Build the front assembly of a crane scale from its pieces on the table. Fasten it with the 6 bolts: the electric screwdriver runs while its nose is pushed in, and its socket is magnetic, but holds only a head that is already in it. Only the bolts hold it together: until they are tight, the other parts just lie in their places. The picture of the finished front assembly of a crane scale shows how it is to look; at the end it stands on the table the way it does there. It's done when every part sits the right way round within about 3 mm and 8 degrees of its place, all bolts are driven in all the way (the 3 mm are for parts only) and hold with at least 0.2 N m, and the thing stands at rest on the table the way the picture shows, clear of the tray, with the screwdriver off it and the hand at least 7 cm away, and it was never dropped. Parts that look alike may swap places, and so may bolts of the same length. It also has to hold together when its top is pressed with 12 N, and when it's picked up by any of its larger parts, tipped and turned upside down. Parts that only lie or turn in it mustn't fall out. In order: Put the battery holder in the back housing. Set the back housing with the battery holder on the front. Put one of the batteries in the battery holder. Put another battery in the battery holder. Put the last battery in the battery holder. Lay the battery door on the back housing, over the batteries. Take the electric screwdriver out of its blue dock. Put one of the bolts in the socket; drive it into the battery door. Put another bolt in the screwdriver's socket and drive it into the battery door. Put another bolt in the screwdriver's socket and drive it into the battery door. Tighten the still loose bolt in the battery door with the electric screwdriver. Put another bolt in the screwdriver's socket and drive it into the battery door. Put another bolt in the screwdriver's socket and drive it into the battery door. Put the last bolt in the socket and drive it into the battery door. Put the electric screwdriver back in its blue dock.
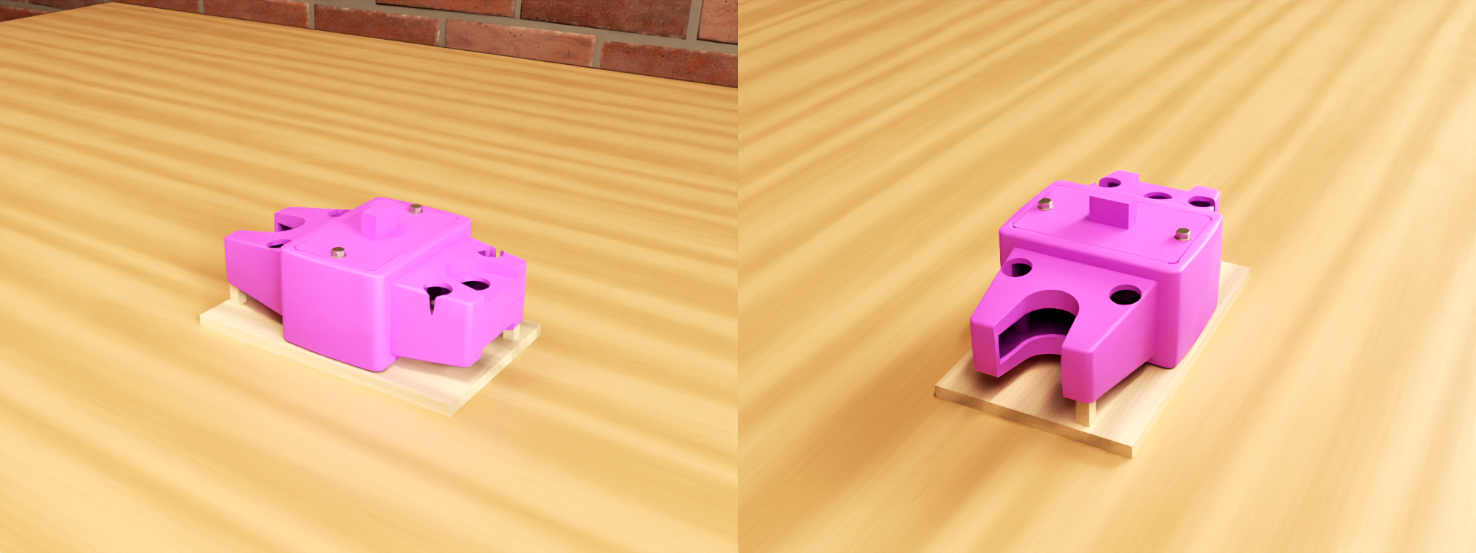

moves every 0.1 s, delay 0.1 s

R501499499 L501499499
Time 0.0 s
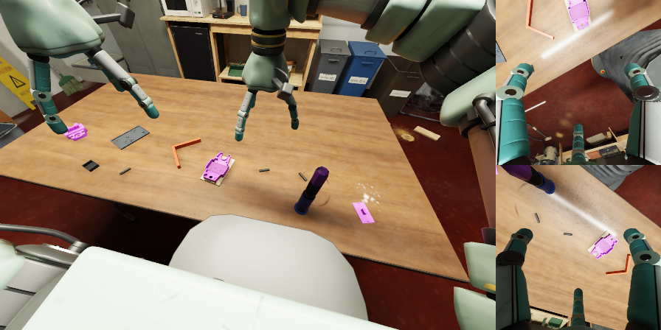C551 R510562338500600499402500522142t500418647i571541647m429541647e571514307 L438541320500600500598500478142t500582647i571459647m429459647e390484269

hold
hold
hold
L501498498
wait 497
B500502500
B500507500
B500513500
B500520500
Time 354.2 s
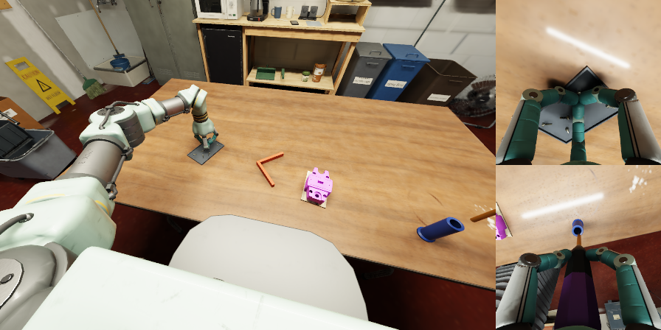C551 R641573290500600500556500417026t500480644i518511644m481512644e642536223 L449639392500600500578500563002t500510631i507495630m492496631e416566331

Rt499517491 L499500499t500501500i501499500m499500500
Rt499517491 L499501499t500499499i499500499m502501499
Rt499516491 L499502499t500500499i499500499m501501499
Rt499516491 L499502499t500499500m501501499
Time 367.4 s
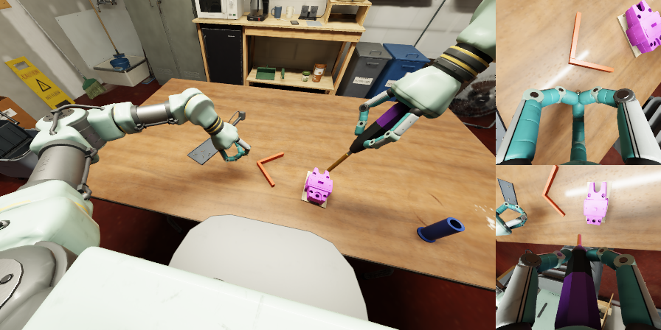C551 R568563324461592498558523422026t500480644i517512644m481512644e631528269 L498612352552585505578454457000t500508631i507496631m494496631e402562323

R454510518501499508500t499515492 L538493462518521487500
R463519514501499507500t499514493 L536493465517519488500
R472524510501499505500t499514493 L533494467516517490500
R481524504501499503500t499514493 L529498474513513492500
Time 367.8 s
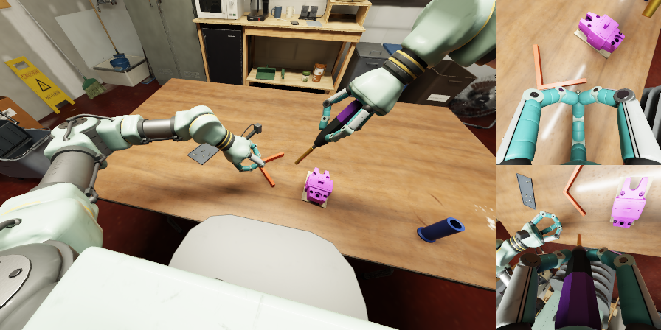C551 R549568332451587498557529423026t500480644i517512644m481512644e623534282 L515610337568573506551458425000t500508631i507496631m494497631e406569324

R486521501501500502500t499514493e496513507 L525502481509509494500
R490515498t499514493 L519505490505505496500
R492509498t499514493 L512506496
R495503498t499514493 L506504500
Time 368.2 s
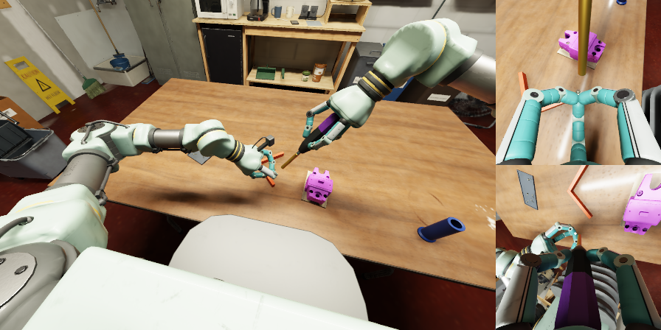C551 R545577334449586498556531423026t500480644i517512644m481512644e623539285 L523612333574567505540463416000t500508631i507496631m494497631e410574327

Rt499514493
Rt499514493
R500498498t499514492
Rt499514492
Rt499514493
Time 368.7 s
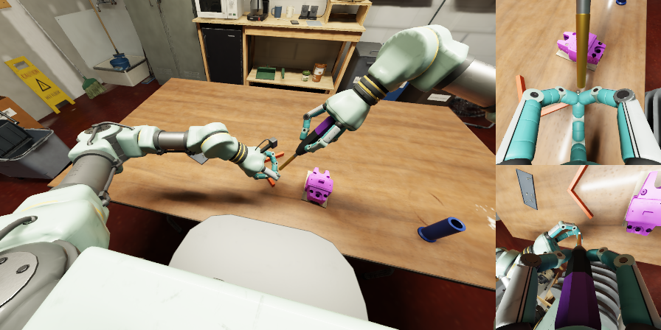C551 R543578334449586498556531423026t500480644i517512644m481512644e623540286 L525613333574567506540463416000t500508631i507496631m494497631e411576327

Rt499514493
Rt499514493
Rt499514493
Rt499514493m534484476
Rt499514493
Rt499514493
Rt499514493
Rt499514493
Rt499514493
Rt499514493
Rt498514493
Rt498514493
Rt498514493
Rt498514493
Rt498514493
Rt498514493
Rt498514493
Rt498514493
Rt498514493
Rt498514493
Rt498514493
Rt498514493
Rt498514493
Rt498514493
Rt498514493
Rt498514493
Rt498514493
Rt498514493
Rt498514493
Rt498514493
Rt498514493
Rt498514493
Rt498514493
Rt498514493
Rt498514493
Rt498514493
Rt498514493
Rt498514493
Rt498514493
Rt498514493
Rt498514493
Rt498514493
R500498499499501500500t498514493
R500499501494510499500t498514493
R501500503489520499500t498514493
R500501502485526499500t498514493
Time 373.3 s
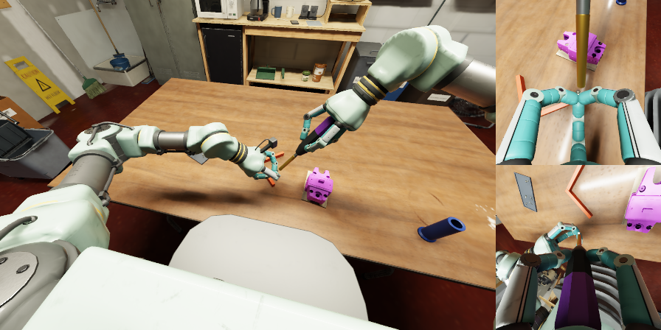C551 R543579334450586498551528418026t500480644i517512644m481512644e622540286 L525613333574567506540463416000t500508631i507496631m494497631e411576327

R498503500485528499500t498514493 L499498499
R497503499485526499500t498514493
R498502499487524499500t498514493i470491481m534484475
R499500499488520499500t498514493 L500498498
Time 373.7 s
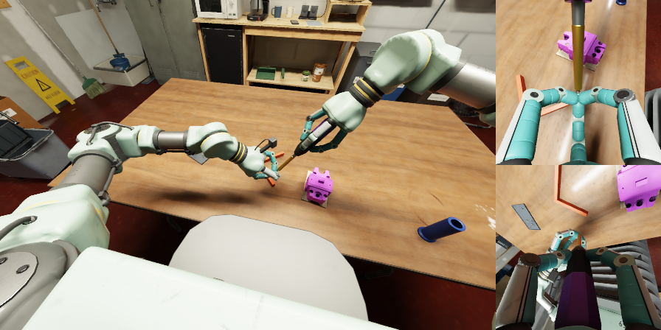C551 R543580335450587498520509402026t500480644i517512644m481512644e622540286 L525613333574567506540463416000t500508631i507496631m494497631e411575327

R499499499491516499500t498514493
R499499499495510499500t498514493
R499499499499503500500t498514493 L500499499
R499499498505491500500t498514493
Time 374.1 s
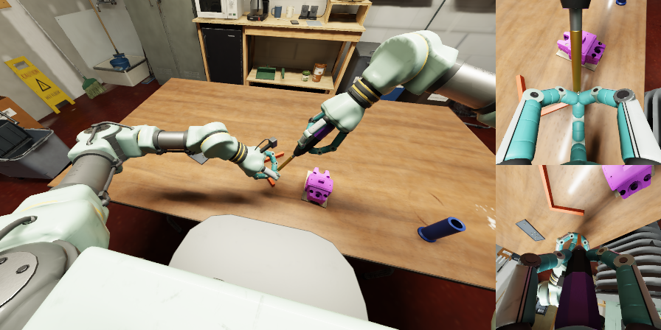C551 R543581335451587499501499400026t500480644i517512644m481512644e622541287 L525613333574567506540463416000t500508631i507496631m494497631e411575327

R499498498511480501500t498514493
R499497499515473501500t498514493
R499497499517471501500t498514493
R498498499517471501500t498514493
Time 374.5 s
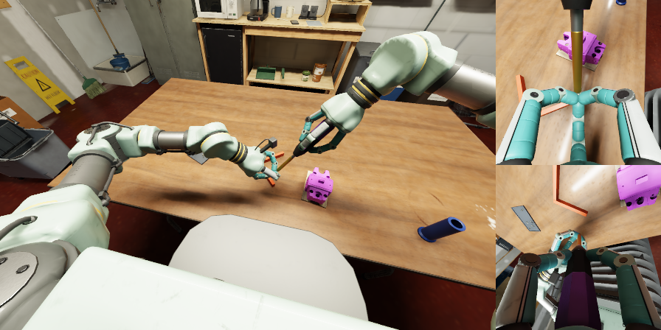C551 R543581335450587498525513404026t500480644i517512644m481512644e622541287 L525613333574567506540463416000t500508631i507496631m494497631e411575327

R498498499517471501500t498514493
R499498499517471501500t498514493
R499498498517470501500t498514493 Lt500498499i497502498
R499498498517470501500t498514493m534485476 Lm504502497
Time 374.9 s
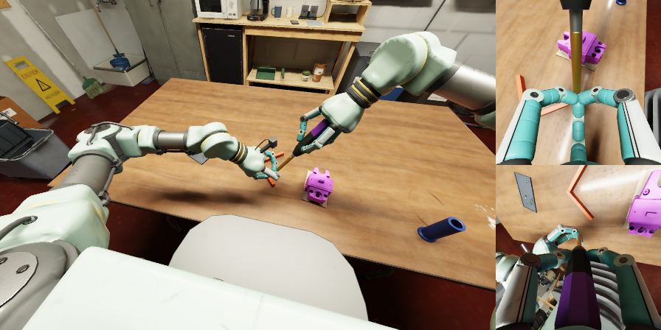C551 R542581335450586498558532425026t500480644i517512644m481512644e622541287 L525613333574567505540463416000t500508631i507496631m494497631e411575327

R499498498516471501500t498514493
R499498499516471501500t498514493 Lt500497499i496502498
R499498499516471501500t498514493m534484475
R499498498517471502500t498514493
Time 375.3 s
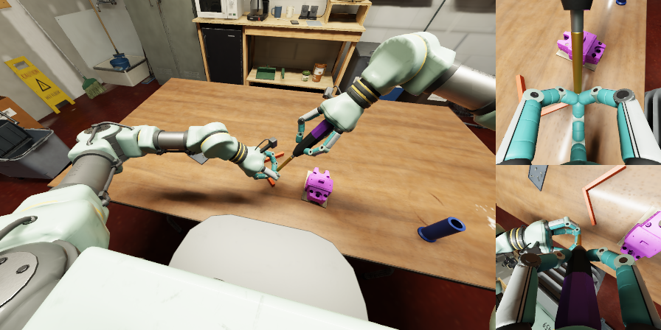C551 R542581335449586497579546460026t500480644i517512644m481512644e621542287 L525613333574567506540463416000t500508631i507496631m493496631e411575327

R499498498515474502500t498514493m534484476 Lt500498499i497502498m503502498
R499498498507489501500t498514493 Lm504502498
R499498499497506499500t498514493m534485476 Li496503497m504503497
R499498499489520499500t498514493 Lt500497498m505503496
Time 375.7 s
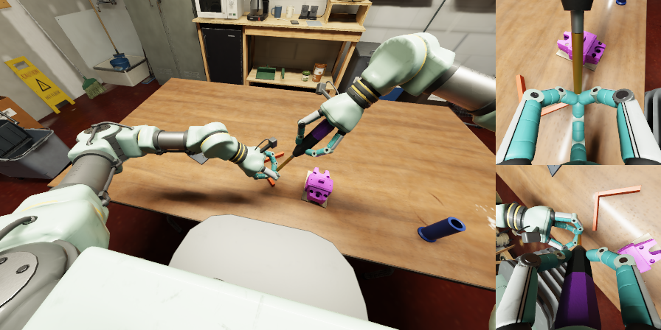C551 R541581335448586497585551487026t500480644i517512644m481512644e621542287 L525613333574567506540463416000t500508631i507495631m493496632e411575327

R499499499485526499500t498514493 Lt500496498i495504497m506503496
R500499499484528499500t498514493 Li494504495m507504495
R500499499484528499500t498514493
R500499499484528499500t498514493m534484476 Lt500495497i493505495
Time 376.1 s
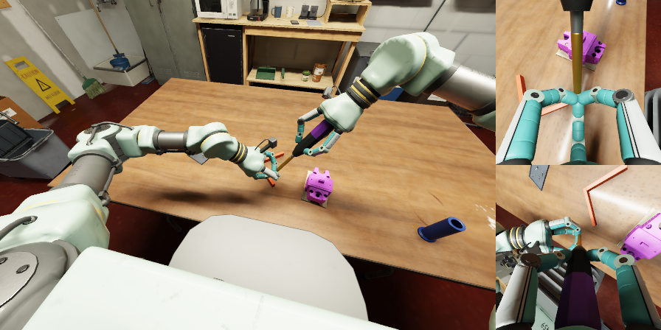C551 R542581335449586498576544452026t500480644i517512644m481512644e621542287 L525613333574567505540463416000t500508631i507495632m493496632e411575327

R499499499484528499500t498514493e499497501 Lm508505494
R500499499484528499500t498514493 Lt500494496i492505494m509505493
R500499499485527499500t498514493
R500500499486525499500t498514493 Li492506493
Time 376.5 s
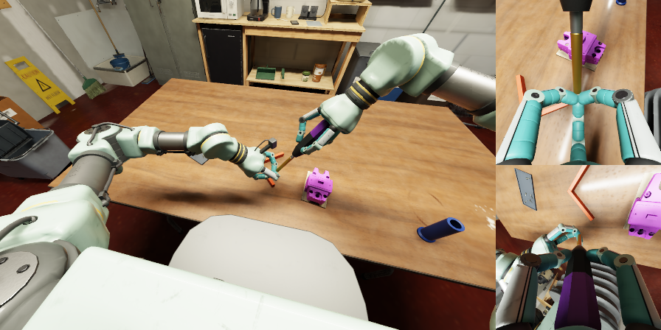C551 R541580333450586498554529421026t500480644i517512644m481512644e621540286 L524611331574567506540463416000t500507632i506495632m493496632e411574325

R500500499488521499500t498514493 Lt500493495m510506492
R500499499492515500500t498514493 Lt500494496m509505493
R500498499495509500500t498514493 Lt500497498i496504497m505503496
R500497499t498514493 Li497504497m504503497
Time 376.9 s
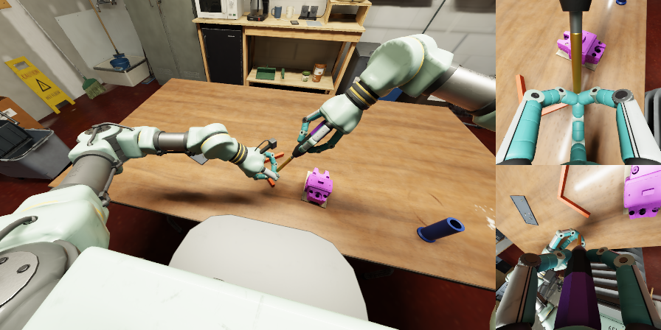C551 R542580334450587498532517407026t500480644i517512644m481512644e621540286 L524612331574567506540463416000t500507632i506495632m493496632e411574325

R500496499t498514493 Li496504497m505503497
R500496499t498514493m534484475 Li495504496m506504496
Rt498514493 Lt500496497i495505495m507504495
Rt498514493 Lt500495497i494505495
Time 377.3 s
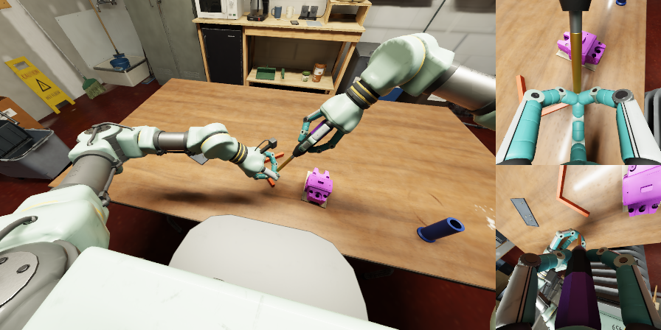C551 R542580334450587498530515406026t500480644i517512644m481512644e621539286 L524611331574567506540463416000t500507632i506495632m494496632e411574325

Rt498514493 Lt500494496i493506494m508505494
Rt498514493 Li492506494m509505493
Rt498514493 Lt500493495i492506493
Rt498514493 Li491507493m510506492
Rt498514493 Lt500492494i490507492m511506491
Rt498514493 Li490507491m511507491
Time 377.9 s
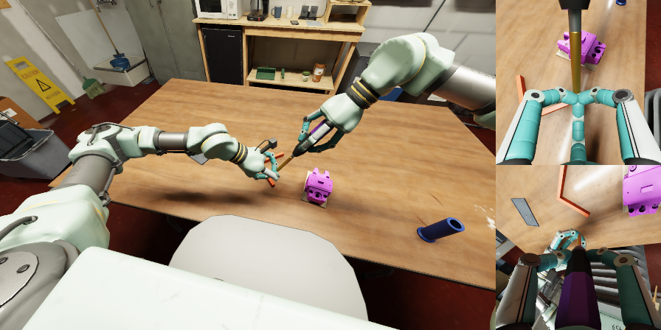C551 R542580334450587498530516406026t500480644i517512644m481512644e621539286 L524611331574567506540463416000t500507632i506495632m494496632e411574325

Rt498514493 Lt500491494i489508491m512507490
R501497499t498514493 Lt500490493i488508490m513507489
R502495499t498514493
R503493498t498514493 Lt500489492i487509488m514508488
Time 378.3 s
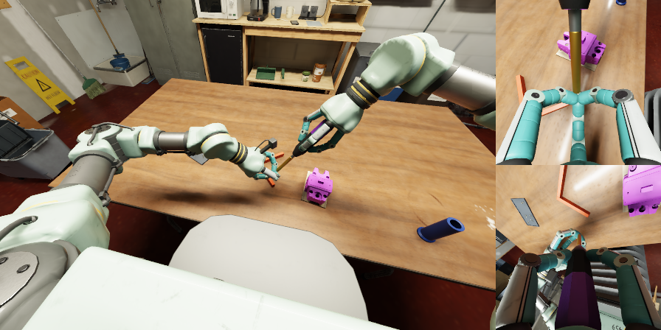C551 R542580334450587498530516406026t500480644i517512644m481512644e621539286 L524612331574567506540463416000t500507632i506495632m494497632e411574325

R503492498t498514493 Li486510488
R502491498t498514493 Lt500488491i486510487m515509487
R501491497t498514493
R500492496t498514493 Li485511486m516509486
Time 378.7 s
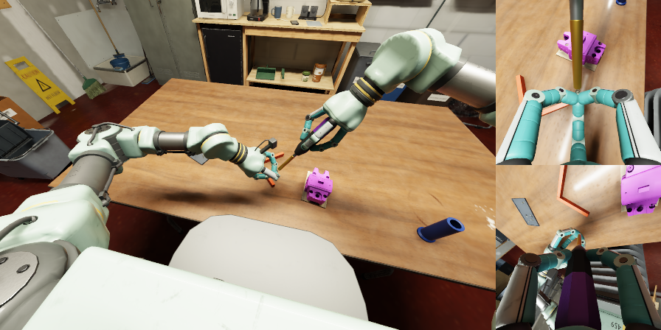C551 R543578333450587498530516406026t500480644i517512644m481512644e621538285 L524612331574567506540463416000t500507632i506495632m494497632e411574325

Rt498514493 L500499499t500489491i486510487m514508487
Rt498514493 Lt500491494i490508491m511506491
Rt498514493 Lt500494495i493506494m508504494
Rt498514493 Lt500496497i496504497m504502497
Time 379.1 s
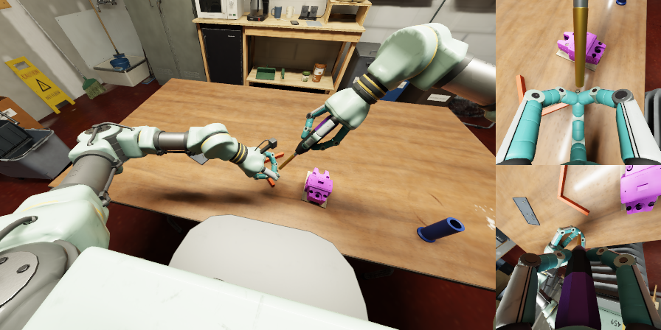C551 R543576333450587498530516406026t500480644i517512644m481512644e622538285 L524612331574567506540463416000t500507632i506495632m494497632e411574325

Rt498514493 Li497504497
Rt498514493
Rt498514493
Rt498514493 Lt500497498
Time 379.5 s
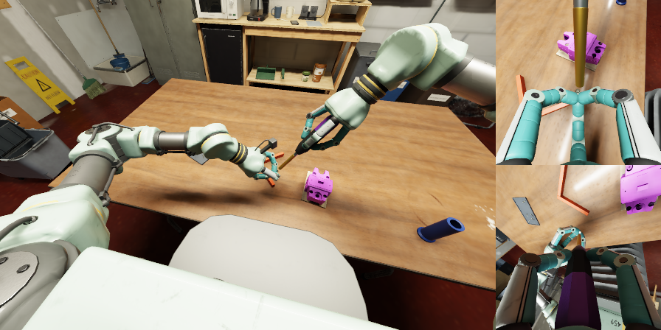C551 R543576333450587498530516406026t500480644i517512644m481512644e622538285 L524612331574567506540463416000t500507632i506495632m494496633e411574325

Rt498514493
Rt498514493
Rt498514493 Li496503497
Rt498514493
Rt498514493
Rt498514493
Rt498514493
Rt498514493
Rt498514493
Rt498514493
Rt498514493
Rt498514493
Rt498514493
Rt498514493
Rt498514493
Rt498514493
Rt498514493
Rt498514493
Rt498514493
Rt498514493
Rt498514493
Rt498514493
Rt498514493
Rt498514493
Rt498514493
Rt498514493
Rt498514493
Rt498514493
Rt498514493
Rt498514493
Rt498514493
Rt498514493
Rt498514493
Rt498514493
Rt498514493
Rt498514493
Rt498514493
Rt498514493
Rt498514493
Rt498514493
Rt498514493
Rt498514493
Rt498514493
Rt498514493
Rt498514493
Rt498514493
Rt498514493
Rt498514493
Rt498514493
R500498499502496500500t498514493
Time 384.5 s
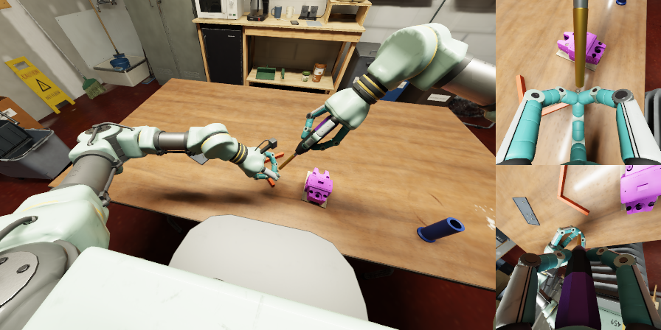C551 R543576333450587498530516406026t500480644i517512644m481512644e622538285 L524612331574567506540463416000t500507632i506495632m494496633e411574325

R500501500508487500500t498514493
R500504500513478501500t498514493
R499505500516473501500t498514493
R498503500516472501500t498514493
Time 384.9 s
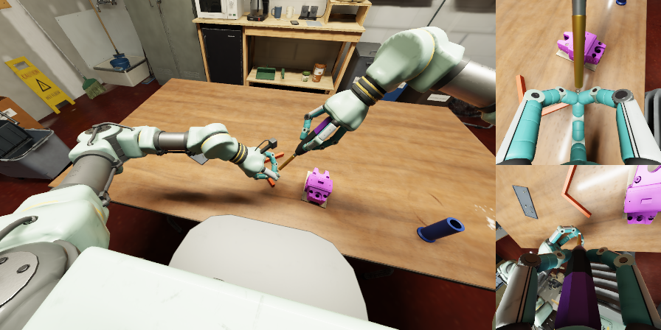C551 R543578333450586498547525415026t500480644i517512644m481512644e622538285 L524612331574567506540463416000t500507632i506495632m494496633e411574325

R497502499515474501500t498514493
R497501499513477501500t498514493
R498501498511481500500t498514493
R499500498508486500500t498514493m534484476
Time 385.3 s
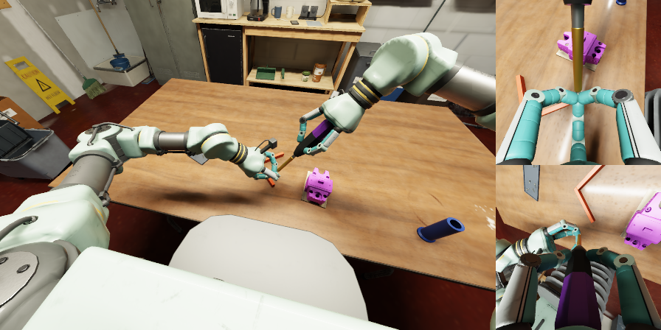C551 R542579333449586498570540441026t500480644i517512644m481512644e621540285 L524612331574567506540463416000t500507632i506495632m494496633e411574325

R499499499t498514493
R500498499499501500500t498514493
R500498499493513500500t498514493
R501498499488522499500t498514493
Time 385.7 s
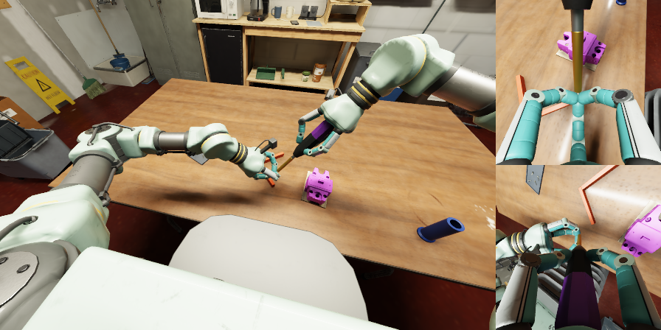C551 R542580333449586497572541444026t500480644i517512644m481512644e621540286 L524612331574567506540463416000t500507632i506495632m494496633e411574325

R501499499485527499500t498514493
R501498499484529499500t498514493
R501498498483530499500t498514493
R501498498483530499500t498514493
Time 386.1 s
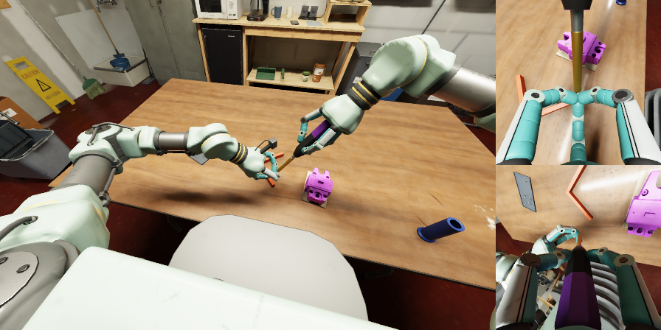C551 R542580333450586498551528419026t500480644i517512644m481512644e621540285 L524612331574567506540463416000t500507632i506495632m494496633e411574325

R500498498483529499500t498514493
R500499499484529499500t498514493m534483475
R500498499484529499500t498514493
R500498498484529499500t498514493
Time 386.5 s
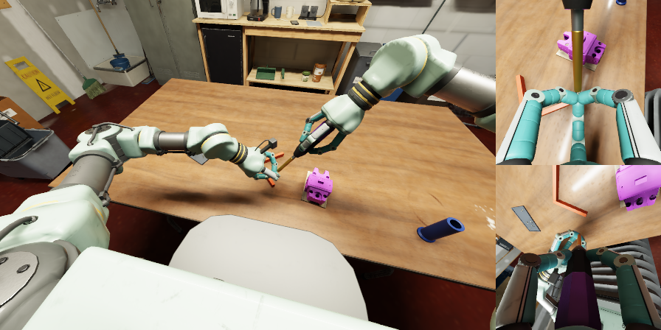C551 R543580333450587499512505401026t500480644i517512644m481512644e622540285 L524612331574567506540463416000t500507632i506495632m494496633e411574325

R499498498483529498500t498514493m534484476
R499498498483529498500t498514493
R499498498483529499500t498514493m534484475e498496502
R500498498488523499500t498514493
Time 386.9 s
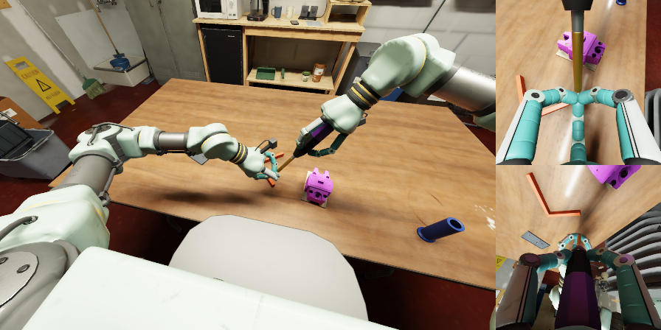C551 R542580333451587498479486403026t500480644i517512644m481512644e621540286 L524612331574567506540463416000t500507632i506495632m494496633e411574325

R500498499497506500500t498514493
R499498499506489500500t498514493
R499498500512478501500t498514493
R499497500515473501500t498514493
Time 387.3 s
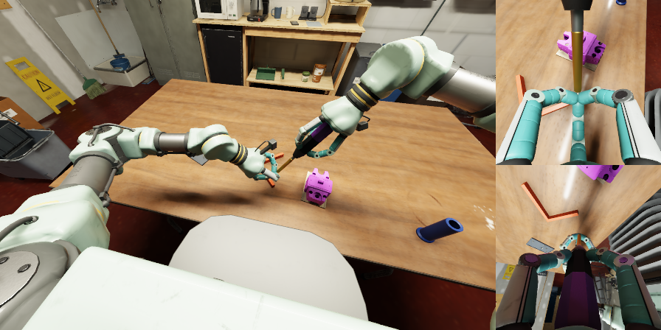C551 R542581333451587498479486403026t500480644i517512644m481512644e621540286 L524613331574567506540463416000t500507632i506495632m494496633e411575325

R499498499516472501500t498514493
R499498499517472501500t498514493
R499498498517472501500t498514493
R499498499516472501500t498514493
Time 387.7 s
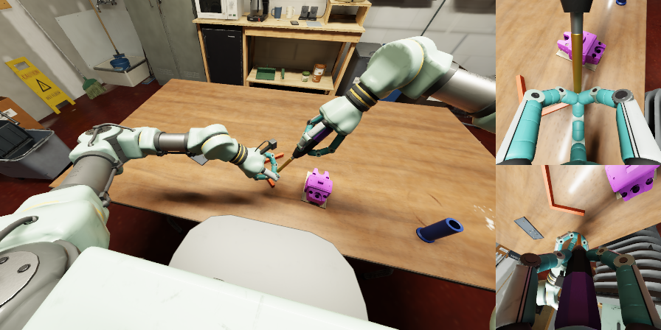C551 R542581333451587498510504401026t500480644i517512644m481512644e621540286 L524612331574567506540463416000t500507632i506495632m494496633e411574325

R499498499516472501500t498514493
R499498499515473501500t498514493m534484476
R499498499514476501500t498514493
R500498499511481501500t498514493m534484475
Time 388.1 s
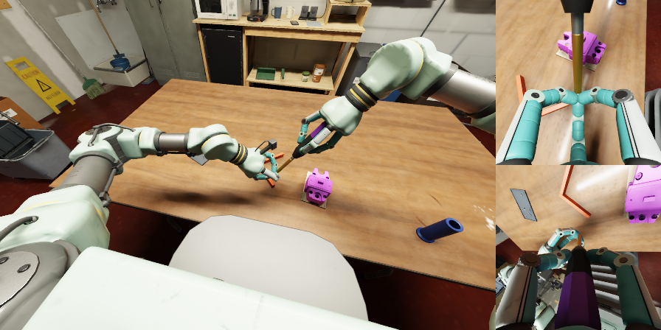C551 R542581333450586498544523413026t500480644i517512644m481512644e621541286 L524612331574567506540463416000t500507632i506495632m494496633e411574325

R500498499507488501500t498514493
R500497498504493500500t498514493m534484476 Lm505503496
R500496498t498514493
R501495499t498514493
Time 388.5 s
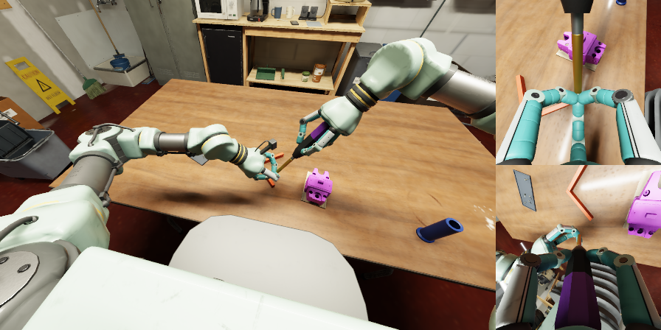C551 R542581333449586498556531423026t500480644i517512644m481512644e621541286 L524612331574567506540463416000t500507632i506495632m494496633e411574325

Rt498514493m534484475
Rt498514493
Rt498514493i471490481
Rt498514493
Rt498514493
Rt498514493
